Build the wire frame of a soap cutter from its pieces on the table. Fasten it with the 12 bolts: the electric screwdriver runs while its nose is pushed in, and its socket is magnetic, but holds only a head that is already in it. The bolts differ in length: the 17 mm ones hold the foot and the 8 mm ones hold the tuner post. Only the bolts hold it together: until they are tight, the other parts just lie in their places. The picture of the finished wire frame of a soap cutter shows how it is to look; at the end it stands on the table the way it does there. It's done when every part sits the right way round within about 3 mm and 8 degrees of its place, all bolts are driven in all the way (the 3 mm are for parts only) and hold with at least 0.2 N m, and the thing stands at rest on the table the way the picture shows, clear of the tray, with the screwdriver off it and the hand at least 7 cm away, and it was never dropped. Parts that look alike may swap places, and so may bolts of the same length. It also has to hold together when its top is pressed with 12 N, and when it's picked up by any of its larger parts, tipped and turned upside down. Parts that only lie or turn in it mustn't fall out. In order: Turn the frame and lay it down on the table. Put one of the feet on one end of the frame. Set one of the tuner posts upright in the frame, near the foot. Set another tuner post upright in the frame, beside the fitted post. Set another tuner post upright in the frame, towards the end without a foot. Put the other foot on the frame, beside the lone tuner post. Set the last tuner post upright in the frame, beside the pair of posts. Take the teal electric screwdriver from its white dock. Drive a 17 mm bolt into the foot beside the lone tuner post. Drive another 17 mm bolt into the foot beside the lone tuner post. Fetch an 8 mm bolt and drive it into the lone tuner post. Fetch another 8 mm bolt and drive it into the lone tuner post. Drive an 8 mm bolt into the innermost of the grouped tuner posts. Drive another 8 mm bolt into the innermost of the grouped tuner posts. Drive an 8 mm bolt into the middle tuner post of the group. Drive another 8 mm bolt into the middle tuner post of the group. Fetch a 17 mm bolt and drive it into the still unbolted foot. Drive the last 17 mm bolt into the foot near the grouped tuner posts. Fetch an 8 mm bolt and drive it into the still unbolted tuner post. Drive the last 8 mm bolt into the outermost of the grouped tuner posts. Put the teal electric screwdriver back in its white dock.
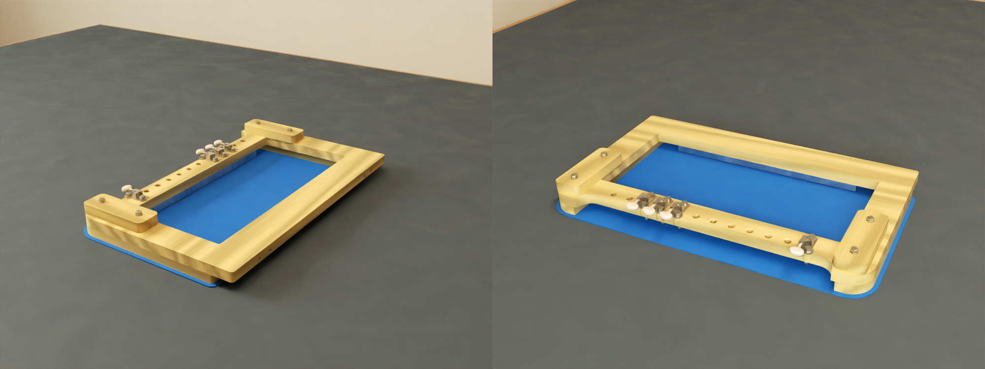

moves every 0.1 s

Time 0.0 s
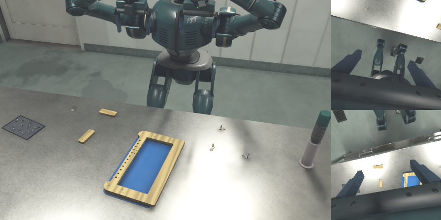C537 R467627547500600498597500477110e407607573 L531623528500600499403500523110e597602527

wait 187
R500499500 L500499500
R500495500 L500495500
R500488500e500488500 L500488500e500488500
R500481500e499479500 L500481500e501479499
R500476500e498474500 L500476500e501473499
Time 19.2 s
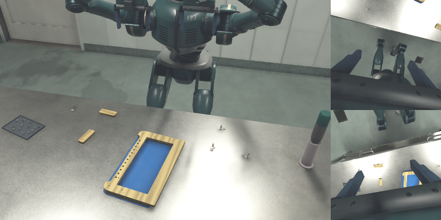C537 R467623546500600498597500477110e408602574 L531619528500600500403500523110e597598527

R500473500e499471499 L500473500e501471499
R500469500e499467499 L500469500e501467498
R500467500e498465498 L500467500e501465497
R500468500e497466497 L500468500e501465495
R500472500e495468496 L500472500e502467493
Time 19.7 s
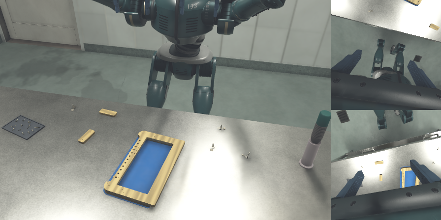C537 R467605546500600498597500477110e409586575 L531601528500600500403500523110e596582529

R500476500e494471495 L500476500e503471492
R500482500e494476494 L500482500e503476491
R500490500e494484494 L500490500e503483491
Re494491495 L500496500e503491492
hold
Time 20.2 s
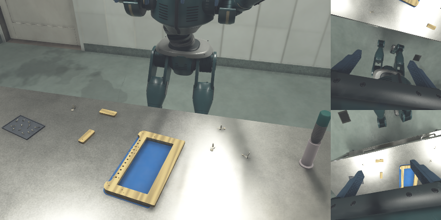C537 R467597546500600498597500477110e408577574 L531592528500600499403500523110e597572527

R500500500
hold
hold
hold
hold
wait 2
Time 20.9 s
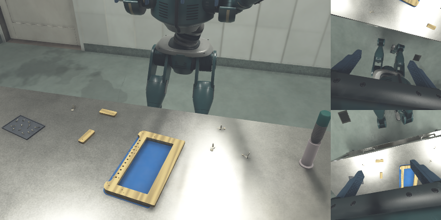C537 R467597546500600498597500477110e407577573 L531593528500600499403500523110e597572527

B506504500
B518511500
B531519500
B539524500
B540524500
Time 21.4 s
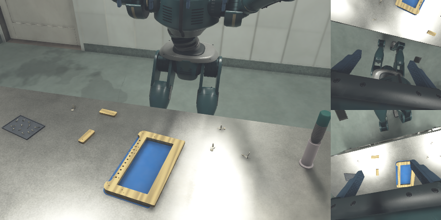C537 R473597531500600498597500477110e412577561 L536593513500600499403500523110e601572514

B533520500
B520512500
hold
hold
hold
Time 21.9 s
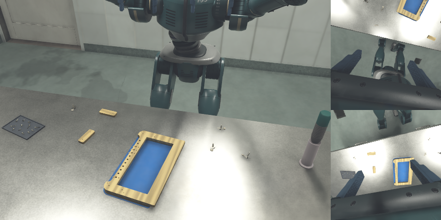C537 R475597524500600498597500477110e415577550 L538592505500600499403500523110e605572504

hold
hold
hold
hold
hold
hold
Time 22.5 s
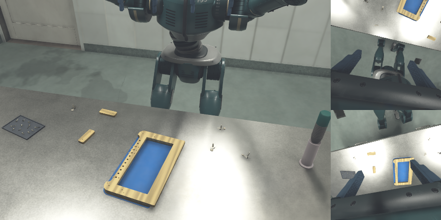C537 R475597523500600498597500477110e415577550 L538593505500600499403500523110e604572504

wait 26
R499501500 L500501500500500500460
R497507500e496500506 L498504498500498500460
R493515499e491499512 L496508496500495500460e501497502
R486526498e486501520 L492515493500492500460e503492506
R481536498e482504524 L488523490500488500465e502491506
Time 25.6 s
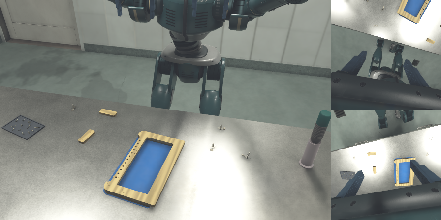C537 R472603523500600498597500477110e411577555 L536596503500600499401500516084e605571505

R478542498 L484532486500483500500
R477544497e481522516 L481538483500480500500
R477545496 L480541481500479500500
R477545497 L480541482500479500500e486509491
R477545498 L479542482499478501500
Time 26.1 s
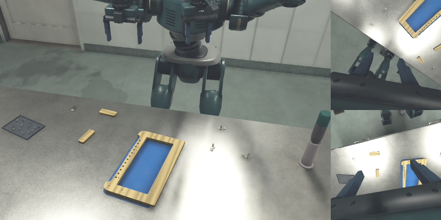C537 R460627521500600498597500477110e401588564 L527617494501600500402501480058e600574502

R478544498 L479541482499478501500
R478544498 L479542481500478500500
R477544498e491519517 L479542481500478500500
R477545498 L478542482499478500500
R477544498 L479541482499478501500
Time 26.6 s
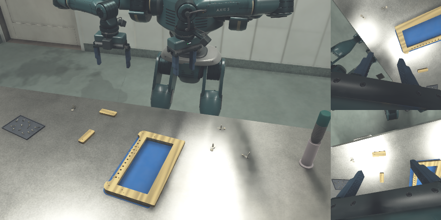C537 R447651520500600498597500477110e396600573 L515639484501600499419501442058e589582496

R477545498 L479541482500478501500
R478545498 L479541481500478500500
R478544497 L479541481500479500500
R480539497 L481539483499480501500
R485530498 L483534485499482501500
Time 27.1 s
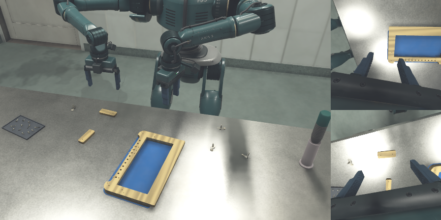C537 R435675518500600499597500477110e394609578 L504662475501600500448501414058e575593492

R491518499 L486527488500486500500
R495508499 L491518492500490500500
R499502500 L495511495499494501500
L498505497499497501500
hold
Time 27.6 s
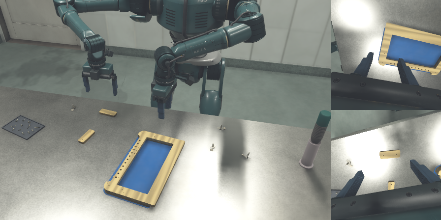C537 R433680518500600498597500477110e394611579 L500671471501600500464500407058e570599492

R500500500
hold
hold
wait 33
L500506500
L500514500
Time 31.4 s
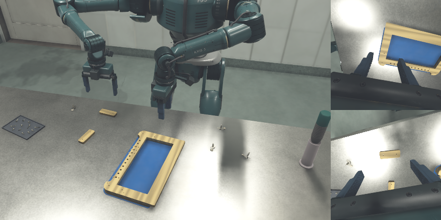C537 R433680518500600498597500477110e394611579 L500672471501600499464500407058e570600492

L500528500
L500540500e493519500
Re500499500 L500548499
L499549499500499500500
L499543500
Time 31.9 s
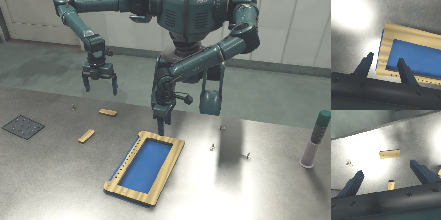C537 R433680518500600498597500477110e394610579 L500693470501600500464500407058e566610492

L500538501
L500525500
L501516500
L500508500
hold
